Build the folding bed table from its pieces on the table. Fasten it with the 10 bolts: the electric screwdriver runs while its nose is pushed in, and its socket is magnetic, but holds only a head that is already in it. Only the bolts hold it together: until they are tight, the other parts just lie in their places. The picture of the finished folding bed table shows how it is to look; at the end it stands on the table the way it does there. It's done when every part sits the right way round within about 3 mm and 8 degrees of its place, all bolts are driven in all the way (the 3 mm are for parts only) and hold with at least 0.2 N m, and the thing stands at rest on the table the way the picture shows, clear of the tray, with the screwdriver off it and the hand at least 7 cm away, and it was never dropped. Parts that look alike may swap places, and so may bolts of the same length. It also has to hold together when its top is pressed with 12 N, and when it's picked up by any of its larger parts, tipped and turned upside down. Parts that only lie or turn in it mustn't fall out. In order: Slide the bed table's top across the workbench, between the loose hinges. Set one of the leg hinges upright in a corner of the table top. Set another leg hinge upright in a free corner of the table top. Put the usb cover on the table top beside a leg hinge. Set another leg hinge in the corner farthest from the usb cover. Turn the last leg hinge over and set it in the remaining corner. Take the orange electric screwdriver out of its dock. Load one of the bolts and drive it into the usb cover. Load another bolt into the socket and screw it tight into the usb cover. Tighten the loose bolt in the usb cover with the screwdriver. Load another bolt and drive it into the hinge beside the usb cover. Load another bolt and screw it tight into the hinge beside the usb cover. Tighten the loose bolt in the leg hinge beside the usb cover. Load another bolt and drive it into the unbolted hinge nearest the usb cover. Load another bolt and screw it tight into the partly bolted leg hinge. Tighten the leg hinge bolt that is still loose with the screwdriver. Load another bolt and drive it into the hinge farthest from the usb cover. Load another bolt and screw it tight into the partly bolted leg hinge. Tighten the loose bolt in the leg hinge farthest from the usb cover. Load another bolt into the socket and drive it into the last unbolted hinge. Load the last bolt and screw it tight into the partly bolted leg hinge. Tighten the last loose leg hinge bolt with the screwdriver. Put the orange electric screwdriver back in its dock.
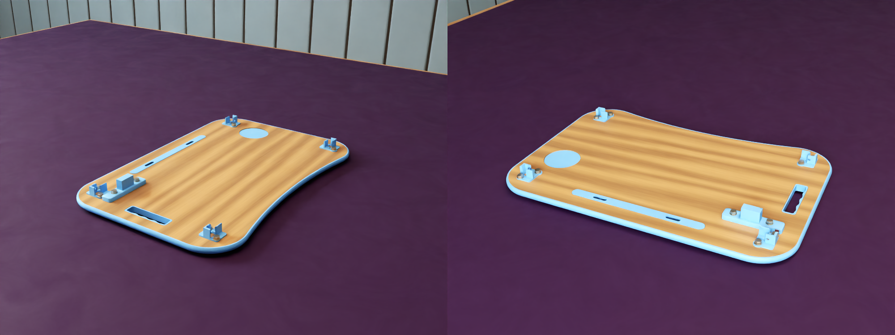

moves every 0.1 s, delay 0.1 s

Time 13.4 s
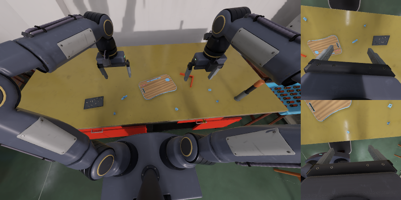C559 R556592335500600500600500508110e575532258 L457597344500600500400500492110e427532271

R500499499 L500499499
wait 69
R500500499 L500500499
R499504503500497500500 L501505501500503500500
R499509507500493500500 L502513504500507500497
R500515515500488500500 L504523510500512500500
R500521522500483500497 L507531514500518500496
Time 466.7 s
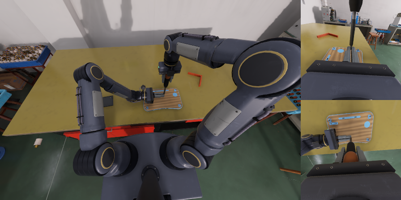C559 R524617352500600500600500509034e555531285 L524654352599509509509500400003e433580327

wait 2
R500496499
R500492500500501500500
R499489501
R499488501
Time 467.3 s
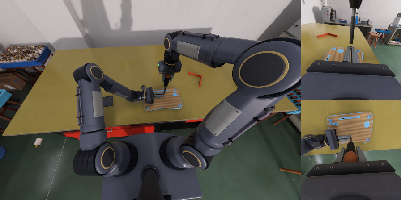C559 R524615353500600500600500508034e555531285 L524654352599509509509500400003e433580327

R499490500
R500494499
hold
hold
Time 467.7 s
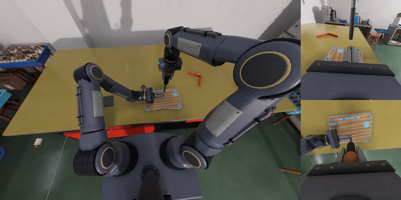C559 R523612353500600500600500508034e555531284 L524654352599509509509500400003e433580327

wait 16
R499499499
R500503498
R500506498
R501508497
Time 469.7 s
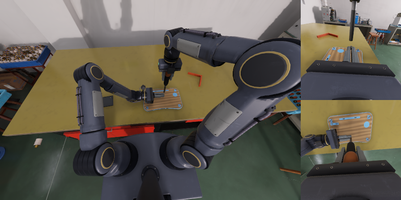C559 R523614353500600500600500508034e555531285 L524654352599509509509500400003e433580327

R501508497
R501507498
R500505499
R500505499
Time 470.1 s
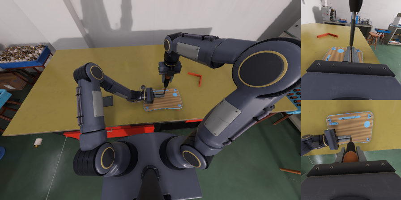C559 R524618352500600500600500508034e555531285 L524654352599509509509500400003e433580327

R500504498
R500504498
R500504498
hold
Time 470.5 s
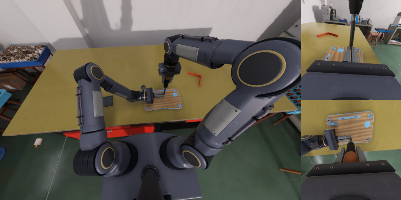C559 R524619352500600500600500508034e555532286 L524655352599510509509500400003e433580328

R500501499
R500498499
R500495499
R500495499
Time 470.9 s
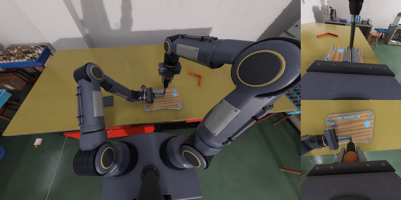C559 R524618352500600500600500508034e555532285 L524654352599509509509500400003e433580327

R500496499
hold
hold
hold
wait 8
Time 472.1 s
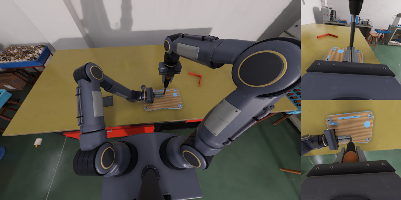C559 R524618352500600500600501508034e555531285 L524653352599508509509500400003e433580327

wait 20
R500498498
R500499498 L499501499500500501514
L499501499500500501507
R500499499
L500500499
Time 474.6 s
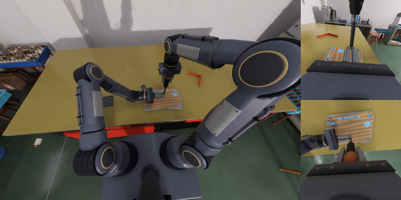C559 R524618352499600500600501508034e555531285 L524654352599509509509500400017e433580327

L500500499500500500497
L500499499500500500497
R500498499
R500494498
